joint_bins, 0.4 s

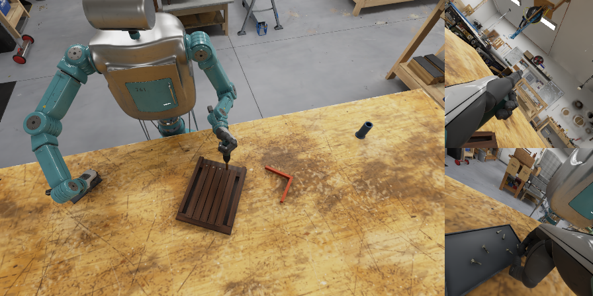R joints 75 37 -83 62 96 -106 -134, 456 -321 9, -4 -14 -99, -95 30 0, 2, tips 17 35 107, 18 60 108, 7 44 74. L joints 3 23 -5 129 -26 -29 134, 540 252 255, 82 -57 10, -56 -82 -6, 0, tips 65 -95 80, 22 -32 67, 5 -28 65. Torso joints 253. Base. Camera 965 223 961, -54 6 -84, 14 99 -3

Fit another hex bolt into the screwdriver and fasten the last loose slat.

128 128 128 128 128 128 128 6 128 128 128 128 128 128 128 128 128 127 127 128 127 127 130 128 0 128 128 128 128 128 128 128 128 128 128 128 128 128
